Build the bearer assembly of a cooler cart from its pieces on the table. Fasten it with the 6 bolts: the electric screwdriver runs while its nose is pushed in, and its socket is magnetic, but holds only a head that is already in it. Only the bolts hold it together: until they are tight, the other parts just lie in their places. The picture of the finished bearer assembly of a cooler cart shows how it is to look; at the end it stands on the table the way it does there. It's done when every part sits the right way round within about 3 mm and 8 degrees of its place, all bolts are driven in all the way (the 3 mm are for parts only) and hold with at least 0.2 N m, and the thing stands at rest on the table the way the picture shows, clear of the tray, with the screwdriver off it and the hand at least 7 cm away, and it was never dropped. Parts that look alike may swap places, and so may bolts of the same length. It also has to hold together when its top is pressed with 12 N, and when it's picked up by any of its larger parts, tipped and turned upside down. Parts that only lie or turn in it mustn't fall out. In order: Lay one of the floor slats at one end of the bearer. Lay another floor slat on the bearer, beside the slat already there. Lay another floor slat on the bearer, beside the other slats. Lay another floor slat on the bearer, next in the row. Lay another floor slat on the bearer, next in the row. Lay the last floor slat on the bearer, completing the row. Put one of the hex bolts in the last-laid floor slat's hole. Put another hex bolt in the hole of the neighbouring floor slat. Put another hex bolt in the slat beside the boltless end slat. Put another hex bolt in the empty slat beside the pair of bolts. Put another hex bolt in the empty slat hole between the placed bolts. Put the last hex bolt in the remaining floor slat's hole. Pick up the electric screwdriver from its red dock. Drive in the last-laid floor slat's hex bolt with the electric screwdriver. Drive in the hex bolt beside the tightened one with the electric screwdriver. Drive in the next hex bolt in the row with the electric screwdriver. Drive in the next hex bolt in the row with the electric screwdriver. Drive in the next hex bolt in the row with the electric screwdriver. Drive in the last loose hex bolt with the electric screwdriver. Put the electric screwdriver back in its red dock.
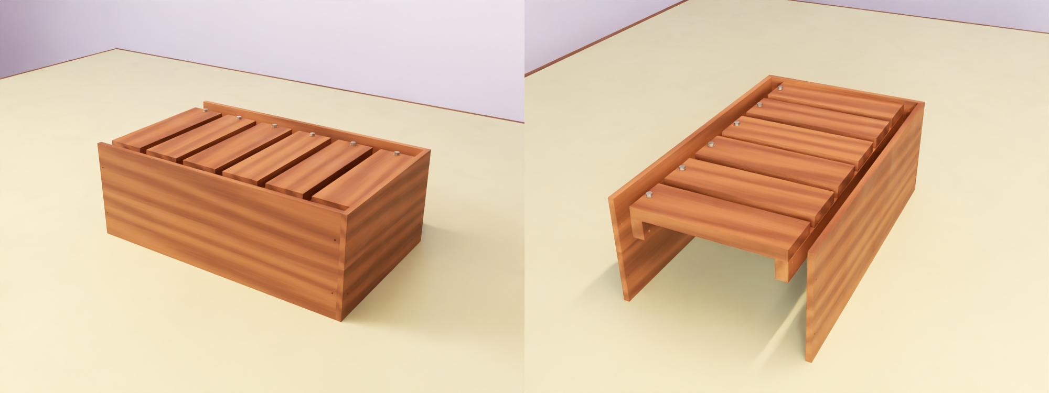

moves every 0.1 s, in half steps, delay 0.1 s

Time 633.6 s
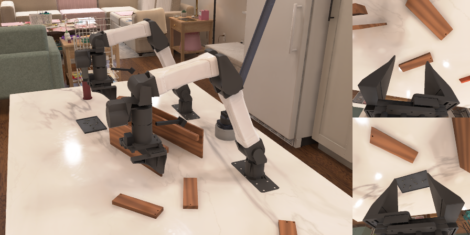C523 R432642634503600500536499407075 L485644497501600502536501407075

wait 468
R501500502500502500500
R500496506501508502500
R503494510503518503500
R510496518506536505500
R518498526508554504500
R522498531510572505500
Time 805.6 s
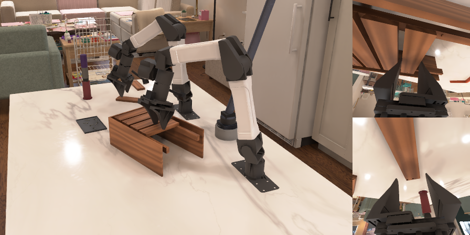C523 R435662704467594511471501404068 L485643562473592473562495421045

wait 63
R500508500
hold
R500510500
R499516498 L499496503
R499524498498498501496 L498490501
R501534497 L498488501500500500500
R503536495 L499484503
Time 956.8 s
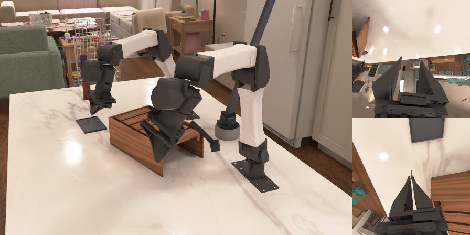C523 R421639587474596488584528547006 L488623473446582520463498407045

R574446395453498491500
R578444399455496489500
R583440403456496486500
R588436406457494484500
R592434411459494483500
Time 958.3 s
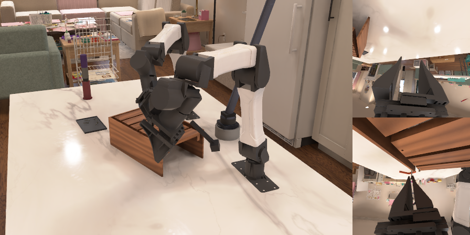C523 R480632542522568430589516543006 L488623473446582520463498407045

R510500499
R506496500
R506492500
hold
hold
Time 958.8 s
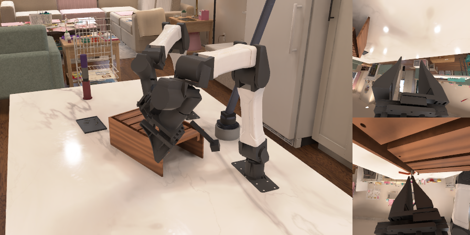C523 R480634542522568430589516543006 L488623473446582520463498407045

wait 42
R504492501497500499500
R504508501501500497500
R506524500505500496500
R503528501
R503530501507500496500
R505534503509500495500
R504536505
R506532506509500495500
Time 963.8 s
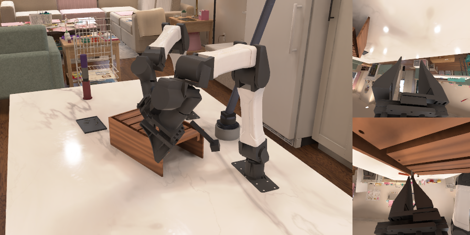C523 R480637542522569432589514543006 L488623473446582520463498407045

R502532508511502495500
R507530508
hold
hold
hold
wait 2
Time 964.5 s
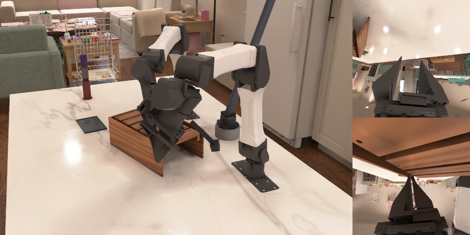C523 R480638542522570432589513544006 L488623473446582520463498407045

hold
hold
hold
hold
hold
hold
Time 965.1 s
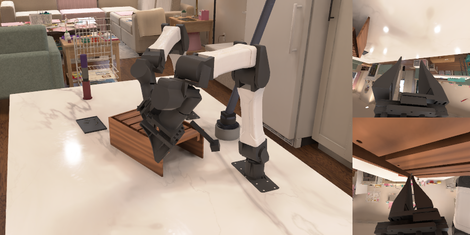C523 R480638542522570432589513544006 L488623473446582520463498407045

hold
hold
hold
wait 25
R504526507509500495514
R504518505505500496506
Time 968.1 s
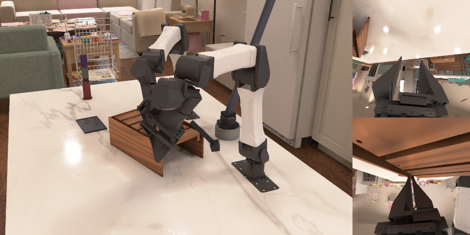C523 R480639542522570432589513543012 L488623473446582520463498407045

R504508501502500499500
R504504499
R500504500
hold
R499502498500500500500
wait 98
R500500500
R497490499498500501500
R496478501
R495462504496500501500
R490452507
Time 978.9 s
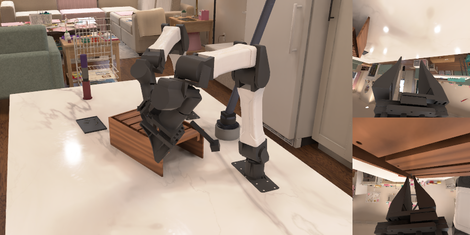C523 R480638543523570433589513543012 L488623473446582520463498407045

R473458515499504503500
R455466522506508505500
R430474532511516507500
R414486539514520506500
R408504549520522504500
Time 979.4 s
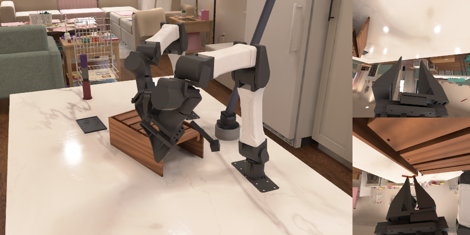C523 R470631548516574435592513537012 L488623473446582520463498407045

R410514555524522503500
R411516565526524502500
R406510575526524502500
R404506584526526502500
R408506589525524501500
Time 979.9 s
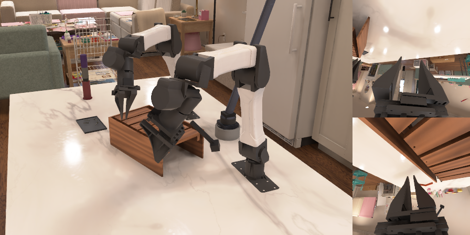C523 R449632563502585448597510520012 L488623473446582520463498407045

R414512594525524501500
R419522598527524498500
R431540601528522496500
R439556600529520493500
R443562601527520494500
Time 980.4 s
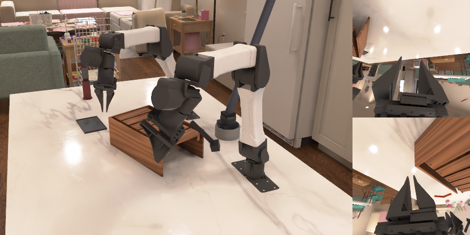C523 R430636585494594466600507502012 L488623473446582520463498407045

R449564606527520494500
R454566608527520492500
R458568607525520492500
R467564602522518491500
R475558596522516491500
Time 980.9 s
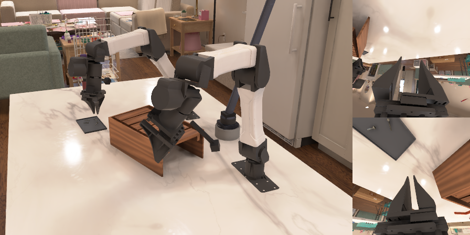C523 R418649609494599486599504485012 L488623473446582520463498407045

R480556592520514492500
R487556588520512490500
R492554569516510491500
R494552548510506493500
R498548528
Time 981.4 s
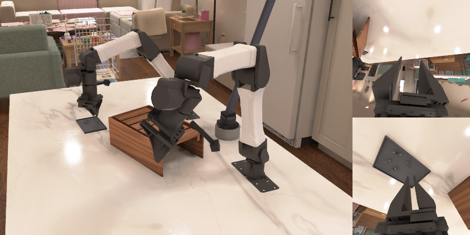C523 R414659628499600499597501474012 L488623473446582520463498407045

R498540515
R500532508
R500524506
R502520506
hold
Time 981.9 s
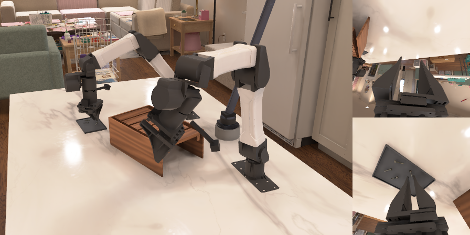C523 R414664629499600500597501474012 L488623473446582520463498407045

hold
hold
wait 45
R497514503
R492516496499500498500
R489518493497500499500
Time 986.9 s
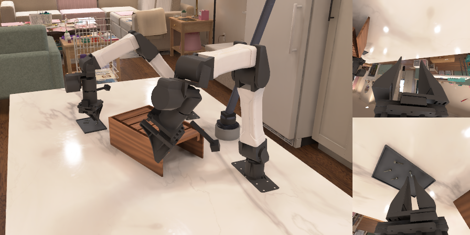C523 R414665629500600500597500474012 L488623473446582520463498407045

R489518493497500499500
R492516494499500498500
R494518495499500498500
R494520495499500496500
R496522495
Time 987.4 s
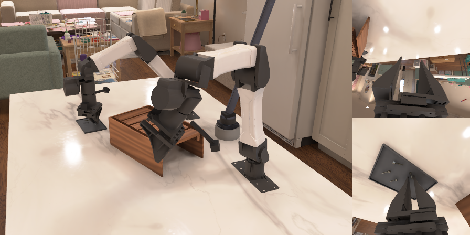C523 R413667629502600500597498474012 L488623473446582520463498407045

R499520496499500496488
R499518498
hold
hold
hold
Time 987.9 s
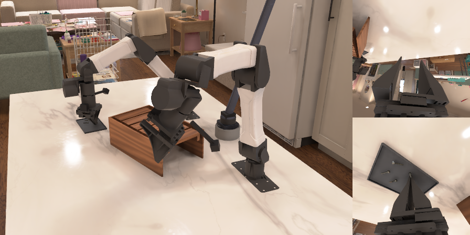C523 R413668628502600500597498474001 L488623473446582520463498407045

R499514498
R499514498499500498500
R499512498
R500506500
R504492501
R503478497499494498500
R500468485501482502500
R494472473501466504500
R495486456503446501500
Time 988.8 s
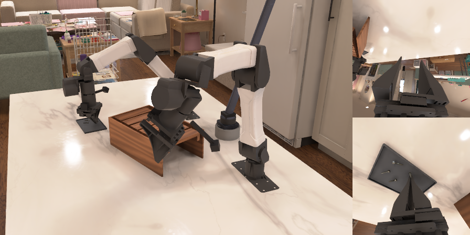C523 R414666628504600501597497478001 L488623473446582520463498407045

R497502449502442499500
R497522457502450499500
R501534477501468497500
R501534491503482497500
R506534498
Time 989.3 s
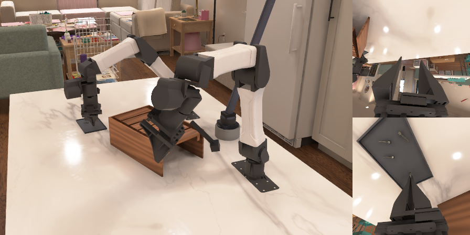C523 R413666618501600501599499517001 L488623473446582520463498407045

R507534502
R509530501503498495514
R506524500503498495513
R506522500
R506520500503498497500
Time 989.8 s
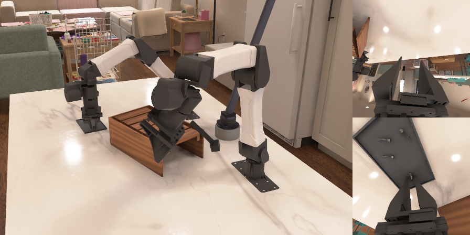C523 R413668618501600502598498518014 L488623473446582520463498407045

R504506501
R500482500500498500500
R500468500498508501500
R498472501496530499500
R498480501494556495500
R497490503491582492500
